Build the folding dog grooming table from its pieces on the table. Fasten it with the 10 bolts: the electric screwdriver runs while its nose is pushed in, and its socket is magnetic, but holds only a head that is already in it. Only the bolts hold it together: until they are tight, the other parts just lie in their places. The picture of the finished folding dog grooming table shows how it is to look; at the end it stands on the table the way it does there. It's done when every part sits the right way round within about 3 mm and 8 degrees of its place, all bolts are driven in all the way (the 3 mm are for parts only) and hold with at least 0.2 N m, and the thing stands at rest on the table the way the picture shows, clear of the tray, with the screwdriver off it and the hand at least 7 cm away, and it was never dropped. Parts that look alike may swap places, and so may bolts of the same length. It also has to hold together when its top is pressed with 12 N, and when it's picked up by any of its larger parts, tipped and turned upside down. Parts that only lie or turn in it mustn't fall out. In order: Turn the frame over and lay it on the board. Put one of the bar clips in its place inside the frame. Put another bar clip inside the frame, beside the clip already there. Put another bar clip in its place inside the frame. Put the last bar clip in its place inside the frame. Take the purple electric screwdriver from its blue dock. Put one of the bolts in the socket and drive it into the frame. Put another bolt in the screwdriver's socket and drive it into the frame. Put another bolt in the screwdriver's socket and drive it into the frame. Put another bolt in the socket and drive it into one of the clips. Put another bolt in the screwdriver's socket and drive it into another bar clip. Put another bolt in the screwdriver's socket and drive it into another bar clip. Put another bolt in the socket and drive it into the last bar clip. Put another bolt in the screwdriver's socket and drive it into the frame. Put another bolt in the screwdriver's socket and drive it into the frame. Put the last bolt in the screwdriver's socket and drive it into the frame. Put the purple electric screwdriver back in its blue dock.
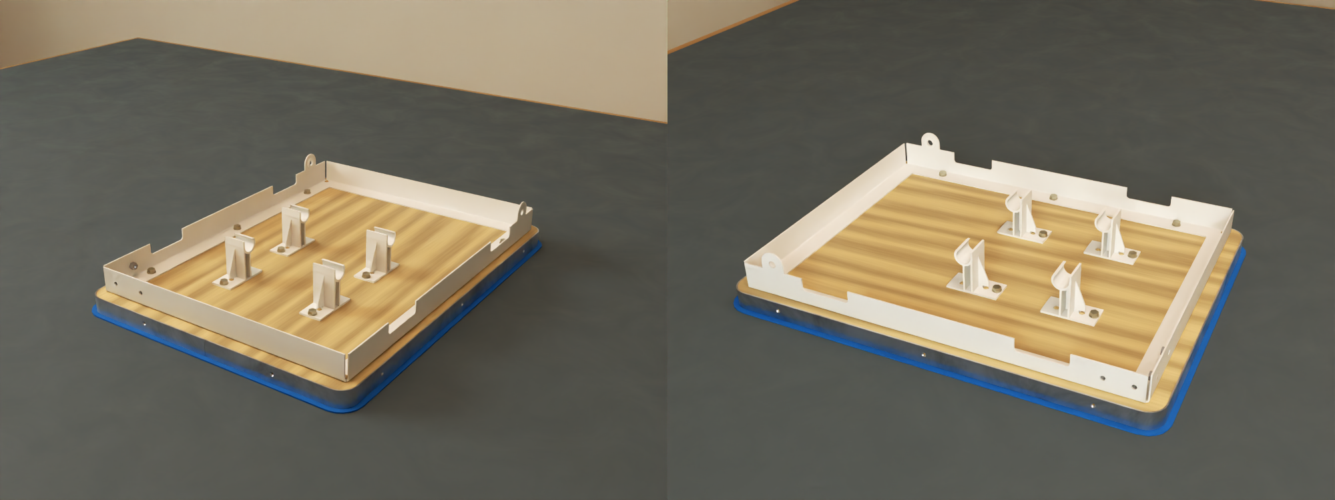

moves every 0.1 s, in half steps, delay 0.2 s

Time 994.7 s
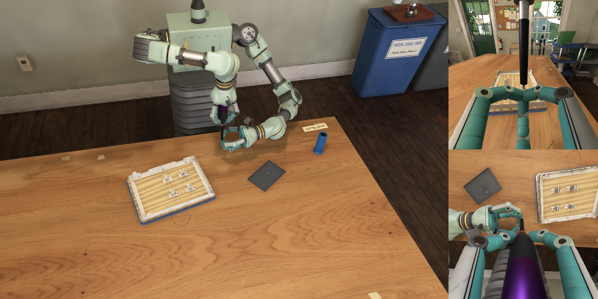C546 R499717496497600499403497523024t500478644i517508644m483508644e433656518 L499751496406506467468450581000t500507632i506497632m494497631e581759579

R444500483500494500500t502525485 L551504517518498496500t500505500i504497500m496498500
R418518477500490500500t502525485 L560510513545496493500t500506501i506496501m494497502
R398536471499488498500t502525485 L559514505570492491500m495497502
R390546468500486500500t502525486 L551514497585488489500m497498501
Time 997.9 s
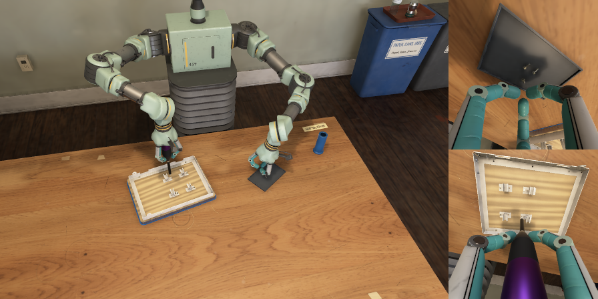C546 R446749477498600499400498499024t500478645i517508644m483508644e388676515 L540782489479598504533511406011t500513633i512493633m488493633e583717551

Rt502525486
Rt502525486
Rt502525486
Rt502525486
Rt502525486
Rt502525486
Rt502525486
Rt502525486
Rt502525486
Rt502525486
Rt502525486
Rt502525486
Rt502525486
Rt502525486
Rt502525486
Rt502525486
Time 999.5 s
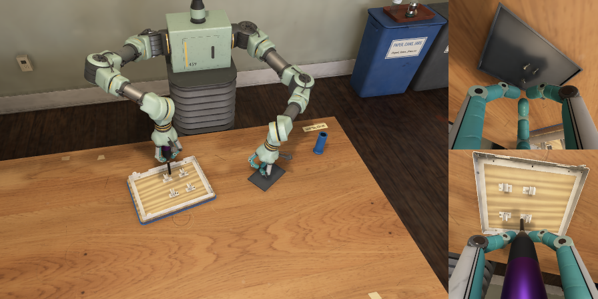C546 R446749477498600499400498499024t500478645i517508644m483508644e388676515 L540783489479598504533511406011t500513633i512493633m488493633e583717551

Rt502525486
Rt502525486
Rt502525486
Rt502525486
Rt502525486
Rt502525486
Rt502525486
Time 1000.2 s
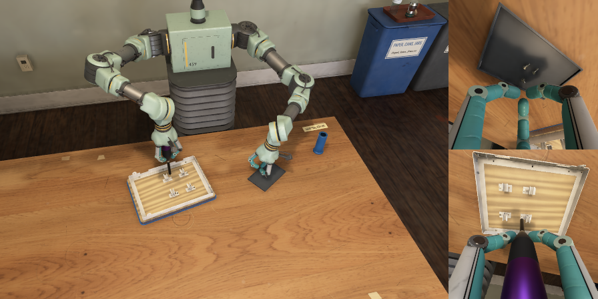C546 R446749477498600499400498499024t500478645i517508644m483508644e388676515 L540783489479598504533511406011t500513633i512493633m488493633e583717551

Rt502525486
Rt502525486
Rt502525486
Rt502525486
Rt502525486
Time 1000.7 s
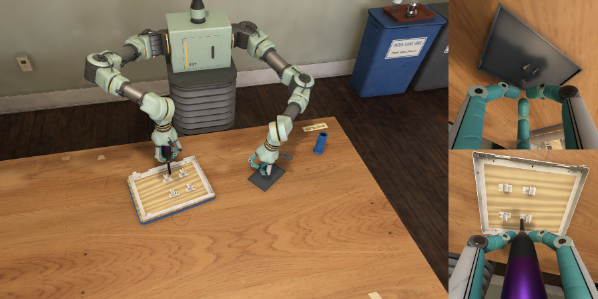C546 R446749477498600499400498499024t500478645i517508644m483508644e388676515 L540783489479598504533511406011t500513633i512493633m488493633e583717551

Rt502525486
Rt502525486
Rt502525486
Rt502525486
Rt502525486
Rt502525486
Rt502525486
Rt502525486
Rt502525486
Rt502525486
Rt502525486
Rt502525486
Rt502525486
